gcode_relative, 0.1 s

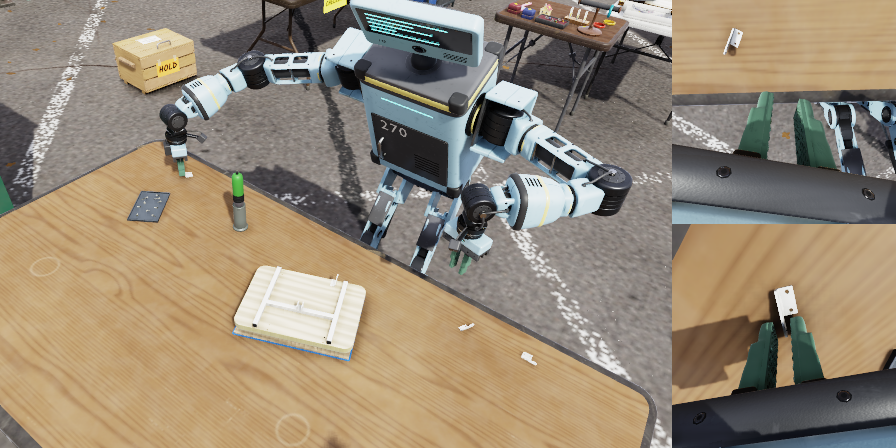R 438 -675 21, 0 0 -100, 59 81 0, 14. L 401 332 167, -1 0 -100, -26 -97 0, 20. Base. Camera 1386 560 1094, -65 -40 -65, -57 82 7

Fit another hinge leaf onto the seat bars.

T1 G91 G1 X-0.1 Y0.4 Z-2.2
